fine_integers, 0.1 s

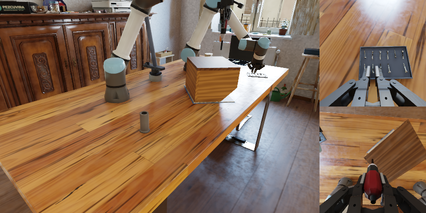R 429 144 410, 0 0 -100, 6 -100 0, 30. L 536 579 51, -23 49 -84, 91 42 0, 10. Camera 989 -1129 489, -58 69 -43, 76 64 1
42877,14418,41020,31386,971,-4,2974,53592,57937,5099,-14122,-22216,-4178,1022

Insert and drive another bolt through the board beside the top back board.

42847,17309,39993,31411,981,32,1996,53583,57956,5099,-14121,-22215,-4176,1022
